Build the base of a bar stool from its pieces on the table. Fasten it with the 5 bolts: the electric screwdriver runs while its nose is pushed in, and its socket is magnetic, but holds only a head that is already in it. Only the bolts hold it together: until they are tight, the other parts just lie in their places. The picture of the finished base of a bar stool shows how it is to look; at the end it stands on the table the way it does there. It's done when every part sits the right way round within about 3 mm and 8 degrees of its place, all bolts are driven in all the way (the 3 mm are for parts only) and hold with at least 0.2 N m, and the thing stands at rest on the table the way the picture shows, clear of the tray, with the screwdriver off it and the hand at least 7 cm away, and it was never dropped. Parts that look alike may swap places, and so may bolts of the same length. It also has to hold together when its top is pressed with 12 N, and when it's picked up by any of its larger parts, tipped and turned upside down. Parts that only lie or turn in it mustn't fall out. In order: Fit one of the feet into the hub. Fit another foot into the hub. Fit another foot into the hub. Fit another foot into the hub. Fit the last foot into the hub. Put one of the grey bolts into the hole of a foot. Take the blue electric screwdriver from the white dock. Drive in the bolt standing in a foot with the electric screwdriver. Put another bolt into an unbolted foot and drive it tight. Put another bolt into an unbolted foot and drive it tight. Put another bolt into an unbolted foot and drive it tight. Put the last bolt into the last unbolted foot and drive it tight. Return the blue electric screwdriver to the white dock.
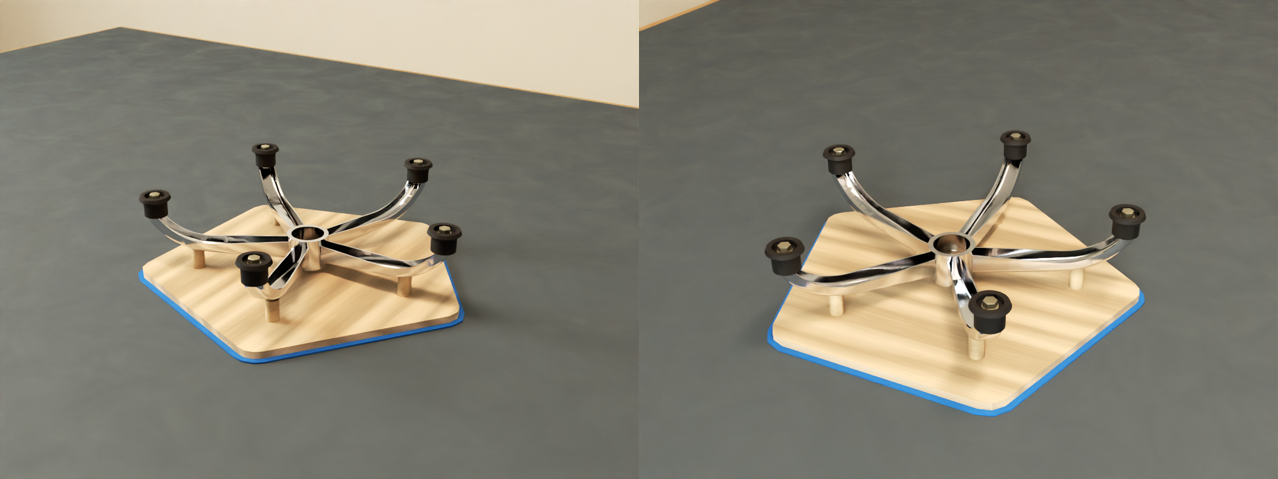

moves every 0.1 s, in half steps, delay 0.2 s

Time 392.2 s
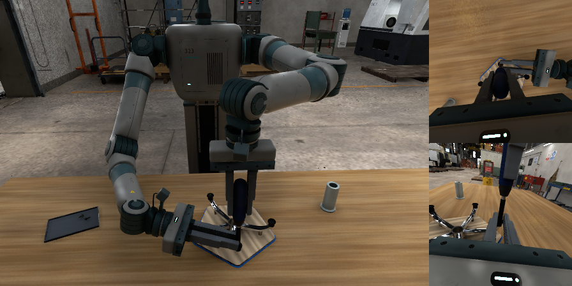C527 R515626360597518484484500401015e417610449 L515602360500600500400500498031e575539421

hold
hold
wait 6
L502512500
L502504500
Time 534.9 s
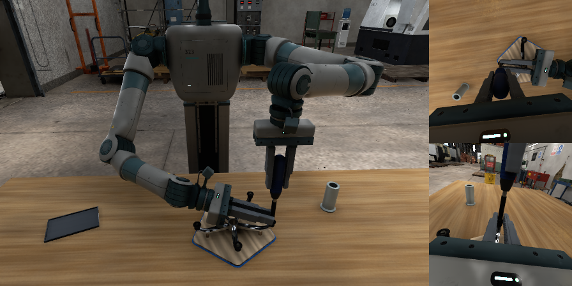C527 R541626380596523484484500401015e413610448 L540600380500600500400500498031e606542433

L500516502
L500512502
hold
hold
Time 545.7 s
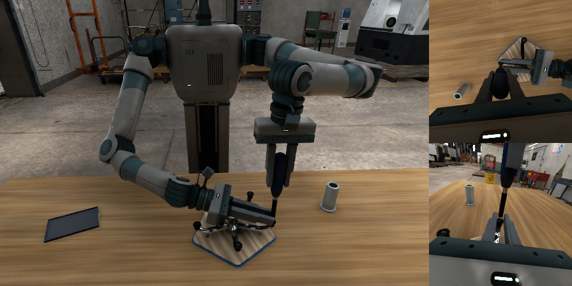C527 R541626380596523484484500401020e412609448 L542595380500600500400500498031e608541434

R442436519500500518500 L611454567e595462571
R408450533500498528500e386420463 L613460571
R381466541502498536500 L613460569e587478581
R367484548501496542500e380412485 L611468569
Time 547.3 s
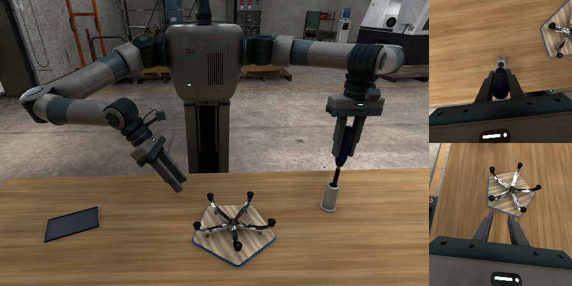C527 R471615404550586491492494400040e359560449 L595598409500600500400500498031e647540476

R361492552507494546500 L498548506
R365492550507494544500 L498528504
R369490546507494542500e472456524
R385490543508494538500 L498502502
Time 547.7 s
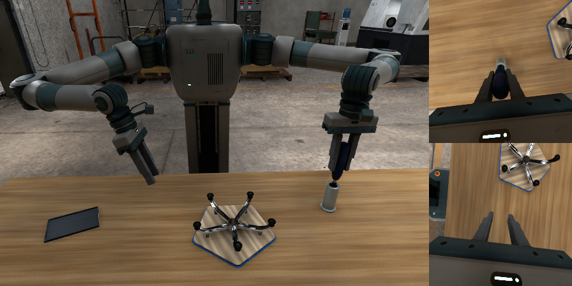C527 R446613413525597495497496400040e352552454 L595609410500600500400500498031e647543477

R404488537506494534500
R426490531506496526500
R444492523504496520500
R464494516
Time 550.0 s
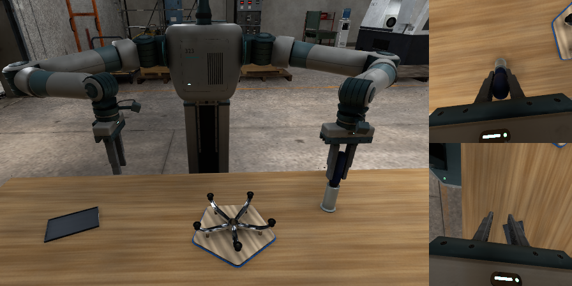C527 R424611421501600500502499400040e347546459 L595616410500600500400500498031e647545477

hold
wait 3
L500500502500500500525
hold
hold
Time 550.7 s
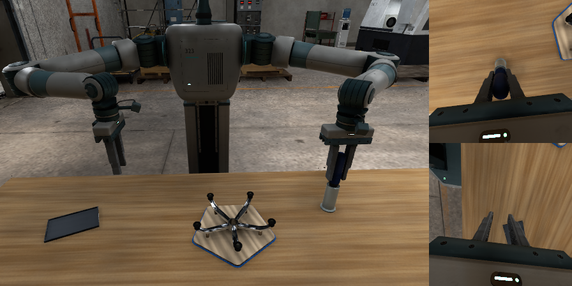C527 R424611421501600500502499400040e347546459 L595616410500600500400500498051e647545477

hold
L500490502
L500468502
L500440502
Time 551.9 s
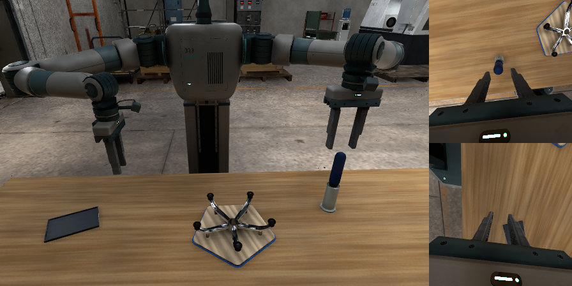C527 R424611421501600500502499400040e347545459 L589585412500600499400500498056e646535474

L448496517
L464498512
L482498508
hold
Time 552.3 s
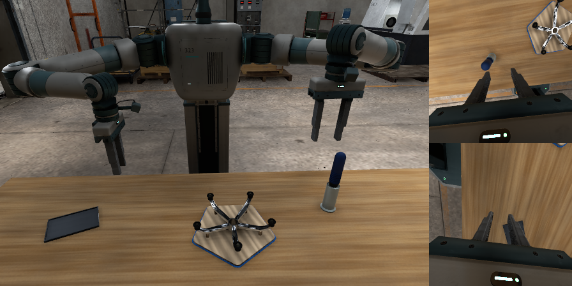C527 R424612421501600500502500400040e347545459 L581584414500600500400500498056e643534469

hold
hold
hold
hold
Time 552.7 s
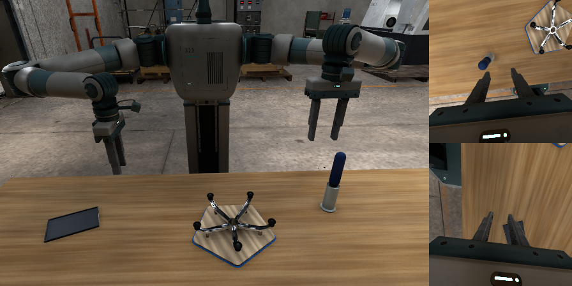C527 R424611421501600499502499400040e347545459 L580584414500600500400500498056e643534469

hold
hold
hold
hold
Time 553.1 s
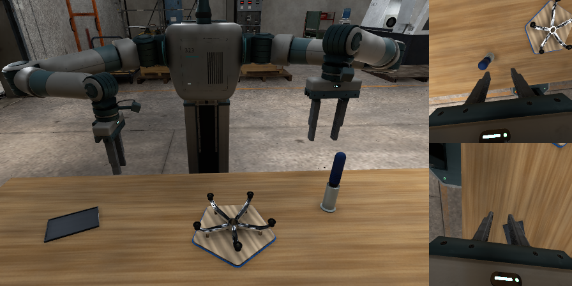C527 R424611421501600499502499400040e347545459 L580584414500600500400500498056e643534469

hold
hold
hold
hold
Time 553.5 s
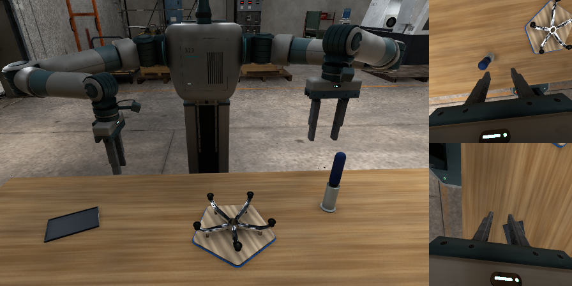C527 R424611421501600499502499400040e347545459 L580584414500600500400500498056e643534469

done
